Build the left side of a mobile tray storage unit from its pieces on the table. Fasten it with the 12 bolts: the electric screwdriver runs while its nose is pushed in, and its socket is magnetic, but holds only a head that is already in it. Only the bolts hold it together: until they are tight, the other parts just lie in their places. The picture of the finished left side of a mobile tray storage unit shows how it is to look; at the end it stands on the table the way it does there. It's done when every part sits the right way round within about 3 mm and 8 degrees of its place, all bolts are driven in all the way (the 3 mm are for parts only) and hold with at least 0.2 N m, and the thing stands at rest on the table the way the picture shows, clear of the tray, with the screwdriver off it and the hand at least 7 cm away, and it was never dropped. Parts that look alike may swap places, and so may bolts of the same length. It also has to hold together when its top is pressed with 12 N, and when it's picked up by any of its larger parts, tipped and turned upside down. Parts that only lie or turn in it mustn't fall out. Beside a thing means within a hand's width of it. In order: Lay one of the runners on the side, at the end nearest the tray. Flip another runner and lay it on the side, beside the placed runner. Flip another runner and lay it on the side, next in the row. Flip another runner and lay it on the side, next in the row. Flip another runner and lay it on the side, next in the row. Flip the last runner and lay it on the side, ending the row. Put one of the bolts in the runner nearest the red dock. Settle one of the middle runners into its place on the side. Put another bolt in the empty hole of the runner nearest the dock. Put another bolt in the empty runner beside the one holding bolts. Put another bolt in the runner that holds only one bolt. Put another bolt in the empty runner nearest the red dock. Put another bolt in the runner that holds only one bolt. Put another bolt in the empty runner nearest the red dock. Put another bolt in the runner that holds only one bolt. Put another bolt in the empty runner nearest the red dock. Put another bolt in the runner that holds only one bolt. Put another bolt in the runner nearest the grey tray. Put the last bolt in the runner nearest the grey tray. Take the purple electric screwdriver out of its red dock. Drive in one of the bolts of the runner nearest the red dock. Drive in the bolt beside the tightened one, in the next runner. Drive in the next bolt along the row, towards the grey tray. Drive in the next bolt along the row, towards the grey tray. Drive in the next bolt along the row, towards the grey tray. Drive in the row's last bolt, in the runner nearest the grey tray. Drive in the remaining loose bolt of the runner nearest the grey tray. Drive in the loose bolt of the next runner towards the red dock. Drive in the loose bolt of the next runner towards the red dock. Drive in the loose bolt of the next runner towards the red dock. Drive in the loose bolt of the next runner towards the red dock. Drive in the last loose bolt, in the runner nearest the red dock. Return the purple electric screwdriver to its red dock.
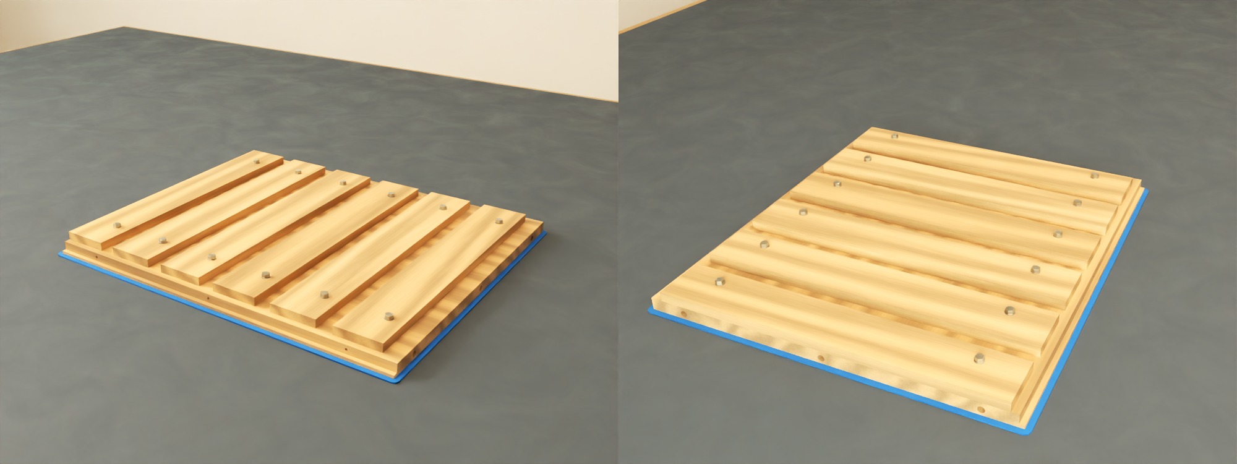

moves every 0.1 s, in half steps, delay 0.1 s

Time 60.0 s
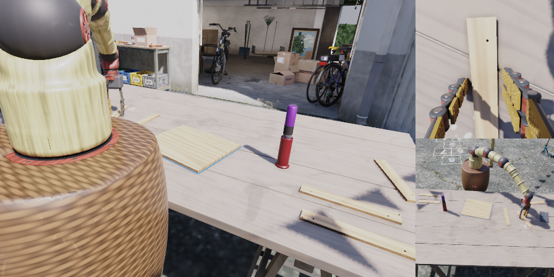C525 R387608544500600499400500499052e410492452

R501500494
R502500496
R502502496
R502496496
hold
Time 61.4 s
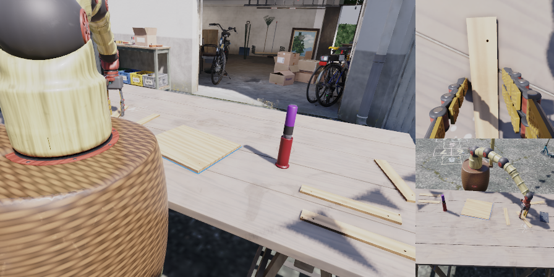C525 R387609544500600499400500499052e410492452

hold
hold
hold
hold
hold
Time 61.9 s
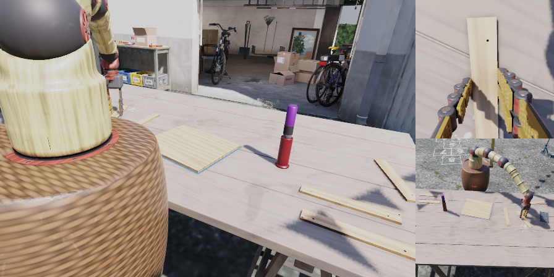C525 R387608544500600498400500499038e410492452

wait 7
R502494496
R502478496
R502458496
R510440490501502502500
R519438476500504500500
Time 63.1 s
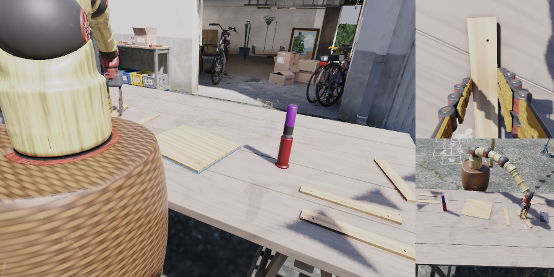C525 R387604544499600499400499499037e411489451

R540450457500510500500
R557472438500516500500
R571488426500520500500
R577492424499522498500
R580492424497522500500
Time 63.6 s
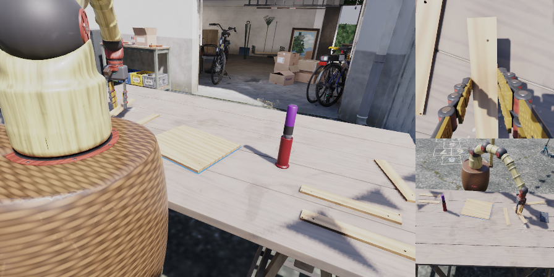C525 R398595532499600500401499510037e417467445

R580492427497522500500
R577492427499522498500
R574494426499522498500
R574496426499520498500
R575500428497520500500
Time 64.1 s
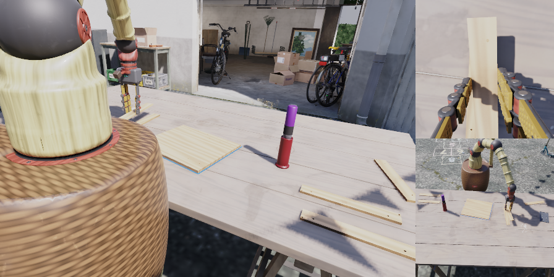C525 R419594513499600500405499530037e427452437

R576500425497522500500
R579498423500522500500
R580492424502522499500
R580490424499522498500
R577492430499520498500
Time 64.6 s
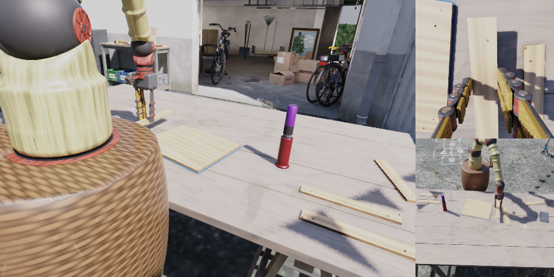C525 R439595493498600500412498548037e439442428

R571500432499518498500
R554512446499514498500
R535526464499510498500
R516534485
R505532496
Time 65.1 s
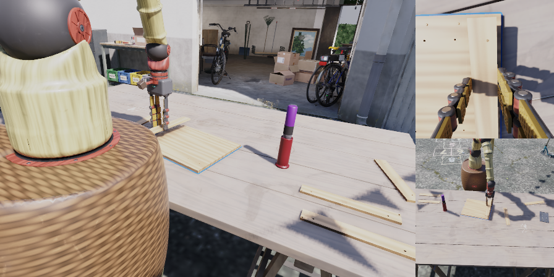C525 R455597478499600500421499561037e448439423

R500518500
R500504497
hold
hold
hold
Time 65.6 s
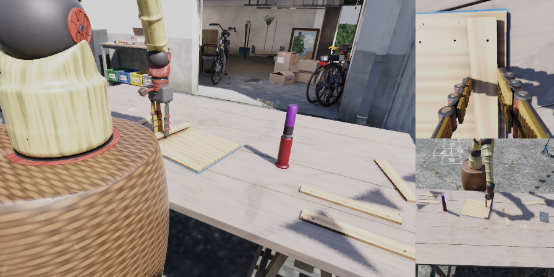C525 R456602478499600499421500561037e448443425

hold
hold
hold
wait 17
R499500498
R497504500
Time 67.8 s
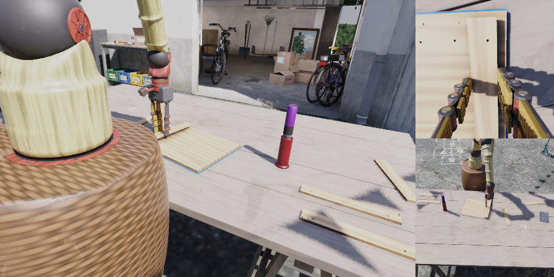C525 R456602478499600500421500561037e449443425

R496508498
R497508500
R497506500
R499502498
R499502496
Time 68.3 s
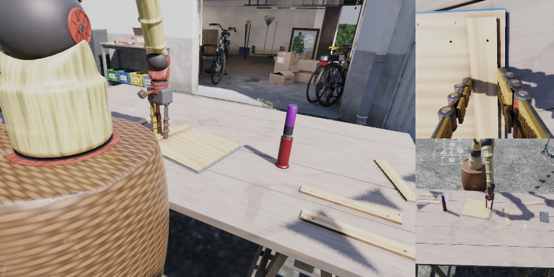C525 R455605479499600499421500561037e448445427

R500496497
hold
hold
hold
hold
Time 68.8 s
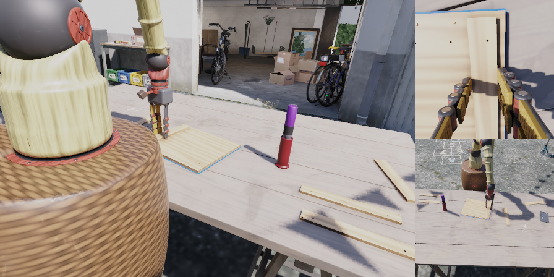C525 R455605479499600500421500561037e448444427

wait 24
R500498497
R500500497
R500502497
R500504497
R500496497
hold
R500496497500500500504
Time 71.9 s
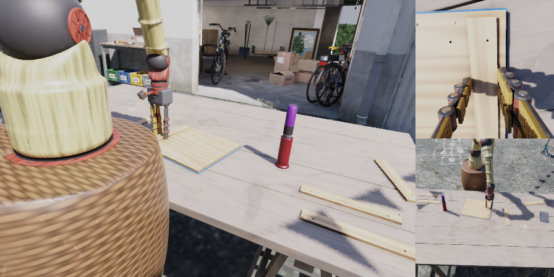C525 R455605478499600500421500561037e448445427

R500496497
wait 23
R500496497501500502514
R500496497501500502504
hold
hold
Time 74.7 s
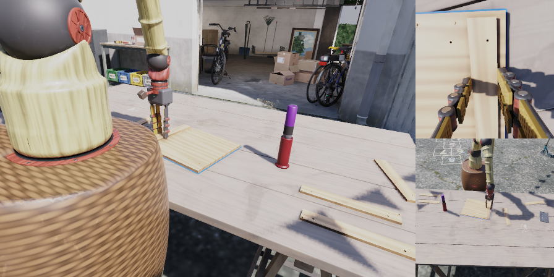C525 R455605478499600500421499561038e448444427

R500494497
R500486497
R500478497
R500472497
R500472497
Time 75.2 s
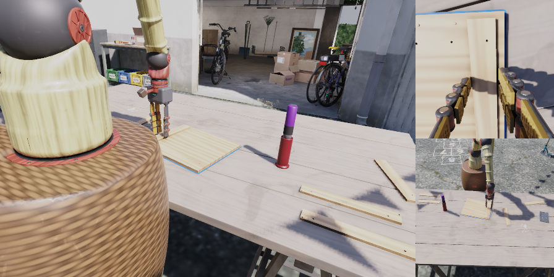C525 R455603478499600500421499561042e448443426

R500472500
R498476501
R500484500
hold
hold
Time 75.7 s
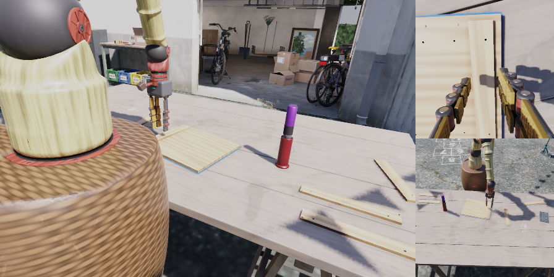C525 R455597479499600500421499561042e448439423

hold
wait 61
R500496497500500500521
R487494500500498500500
R471492506500496500500
R445488514500492500500
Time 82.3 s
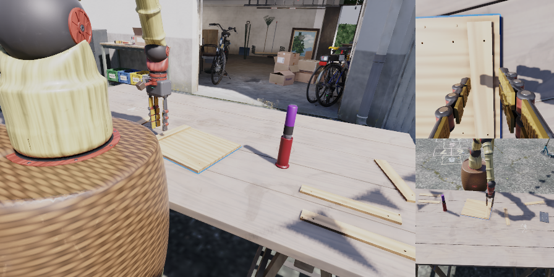C525 R454597479499600500421499561042e447439423

R423486519500488500500
R411484524500484500500
R411486527500484500500
R409484531501484502500
R406484530501486502500
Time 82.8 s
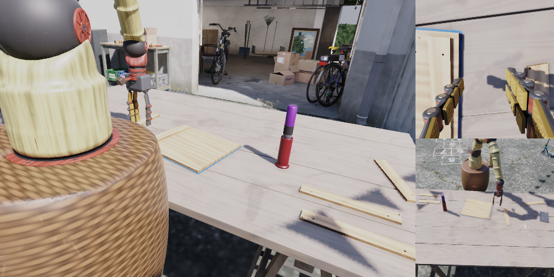C525 R432594486500600499414500550063e435439425

R412484528501486502500
R425486522500488503500
R447486517500490503500
R466492509501494502500
R484496505501496502500
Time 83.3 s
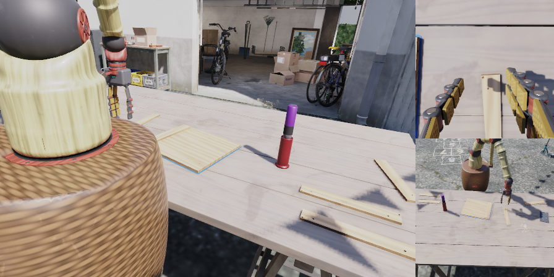C525 R413592492500600499409500541063e424441426

R494496499
hold
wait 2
R502496499
hold
hold
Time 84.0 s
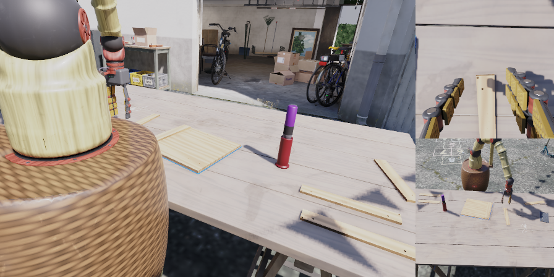C525 R411591493499600499408499540063e423441426

hold
hold
hold
hold
R500496497
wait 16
R502500499500500500490
R503512500
R504528502
R505544506
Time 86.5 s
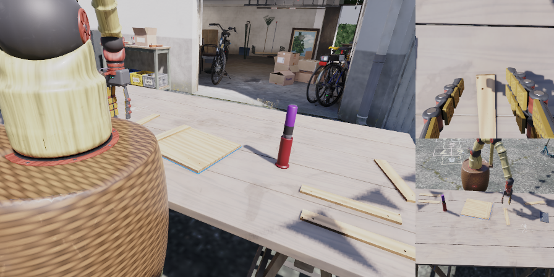C525 R411593493499600499408499540063e423442427

R505550509
R504546505
R506536501
R504526499
R502516499
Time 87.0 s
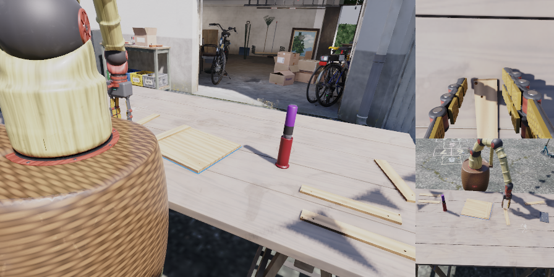C525 R412605495499600499408500540053e423452433

hold
hold
hold
R502496499
hold
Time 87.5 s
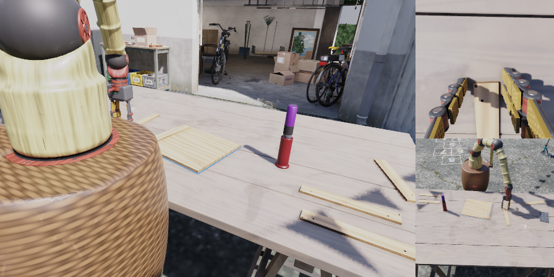C525 R412608495499600499408499540053e422453434

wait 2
R497496497
R497498497
R499500496
R500502497
R500502497
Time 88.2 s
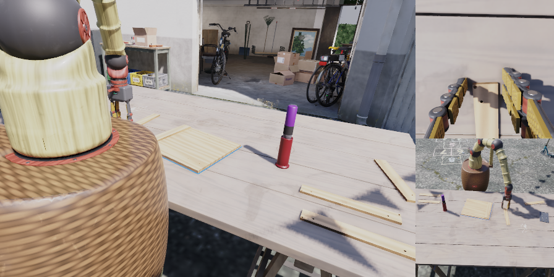C525 R412608495499600499408499540053e422454434

R500502497
R500502497
R500496497
hold
hold
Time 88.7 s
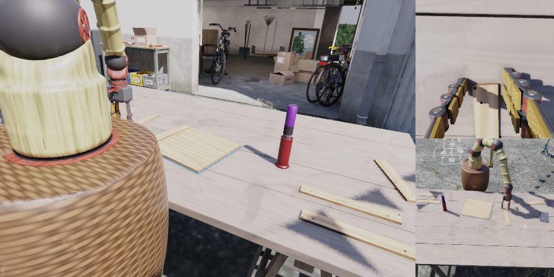C525 R411609495499600499408500540053e422454435

hold
hold
hold
hold
R502496499500500500484
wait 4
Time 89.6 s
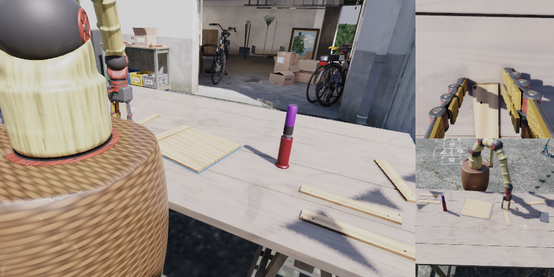C525 R412609495499600499408500540053e422454435

hold
hold
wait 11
R500488497
R500474497
R500458500
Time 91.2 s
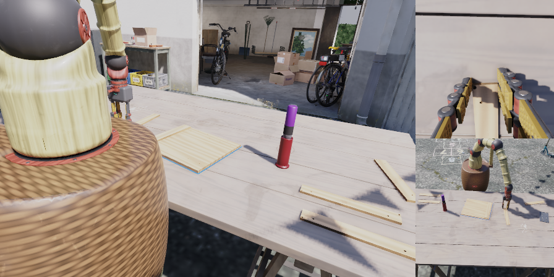C525 R412608495499600499408500540038e422454434

R498448501
R500432500
R501414502
R500400500
R497394497
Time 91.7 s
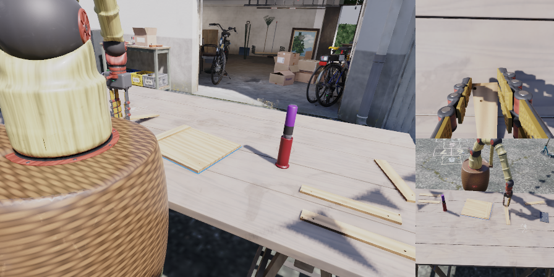C525 R411593496499600500408499540038e423444428

R498392494
R501392494
R502390496
R504388499
R506392498
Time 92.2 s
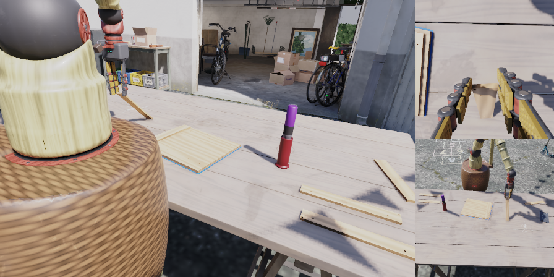C525 R411566495499600500408499540038e425428416

R507396489497496500500
R511412478494486502500
R518434465490474503500
R523460455485466504500
R522480451484464503500
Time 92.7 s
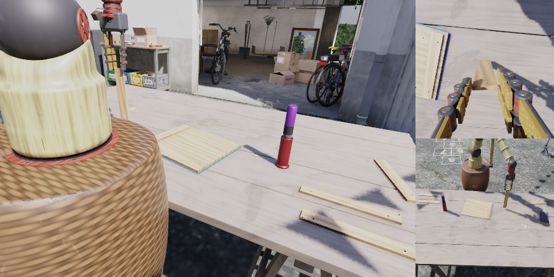C525 R413542492498600496405499530038e428418405

R522494451484464503500
R522498448484464500500
R524498447484464500500
R524498450484464500500
R524500450485464497500
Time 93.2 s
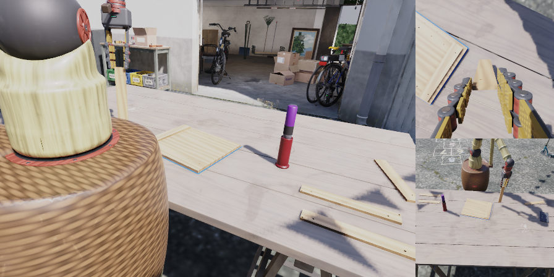C525 R419540479500598482400499498038e430416402

R522500451485464497500
R519498451486464496500
R519498448486464496500
R518498446485464494500
R518498446486464493500
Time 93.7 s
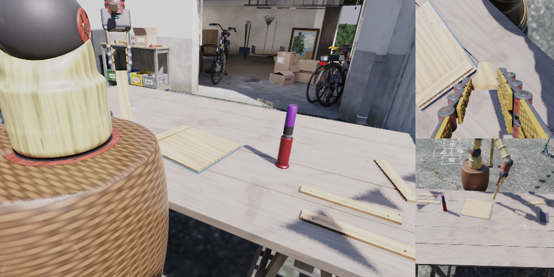C525 R425540466510595471406499465038e430415400

R518500446486464493500
R520500445488464492500
R521498447488464492500
R518496446490464490500
R516496450490466490500
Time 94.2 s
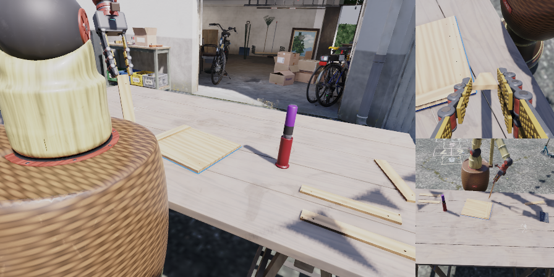C525 R430541453527590467423499436038e427413394

R514496457490472490500
R511496473494482492500
R507496486497492497500
R502496496
hold
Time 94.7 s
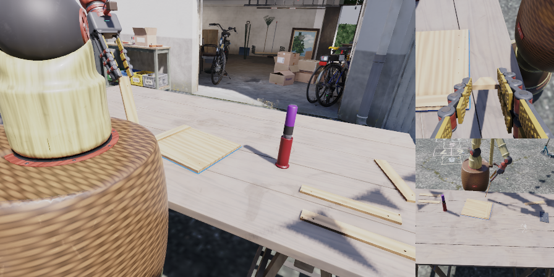C525 R433541444540586468438499421038e426411390

hold
hold
R500500497
R500516497
R494532499
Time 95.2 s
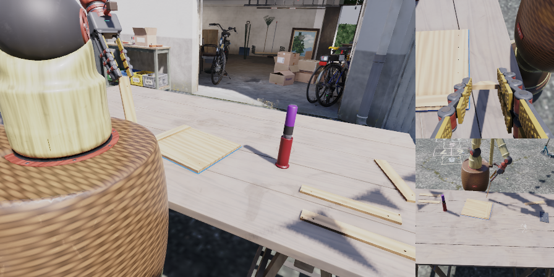C525 R433541444540586468438499421038e425411390

R474540516
R453538534
R434530546
R426522548
R425522551
